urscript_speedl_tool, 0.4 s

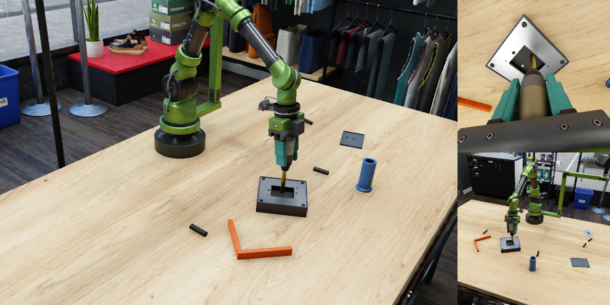R 188 603 1096, 10 99 -9, 69 0 72, 39. Camera 732, 2 48 88, 100 -5 0

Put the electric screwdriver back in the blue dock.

speedl(in_tool([0.000, -0.002, -0.015, 0.00, 0.00, 0.00]), a=5)
rq_move(177)
